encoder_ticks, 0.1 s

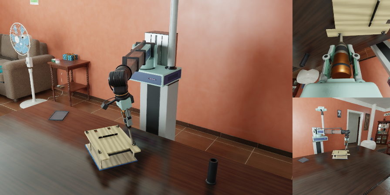R joints -26 92 195 195 9 -101 -124, 763 389 223, -22 6 -97, -48 -88 5, 34. Torso joints 690. Base. Camera 1729 1131 792, -78 -52 -35, -56 83 3
1750,3091,195,195,2151,896,638,34,690,0,0,2048

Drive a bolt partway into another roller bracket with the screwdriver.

1733,3097,183,183,2112,934,650,0,690,0,0,2048
